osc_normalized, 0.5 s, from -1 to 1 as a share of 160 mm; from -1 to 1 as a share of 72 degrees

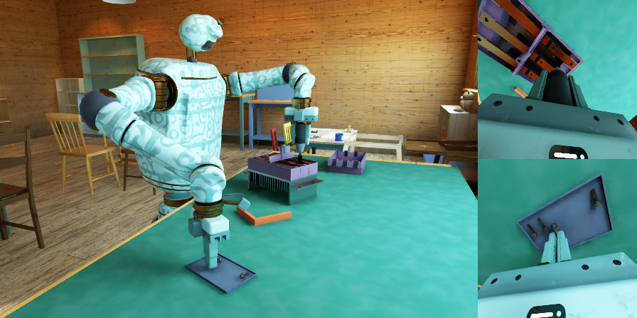R 428 -499 22, 1 1 -100, 81 -59 0, 4. L 486 75 212, 1 -1 -100, 100 4 1, 37. Base. Camera 800 -1144 445, -41 88 -23, 91 41 -1

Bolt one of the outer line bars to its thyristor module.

[0.061, 0.461, 0.218, 0.150, -0.139, -0.023, 1.00, 0.001, -0.059, 0.362, 0.000, 0.001, -0.048, 0.51, 0.000, 0.000, 0.000]
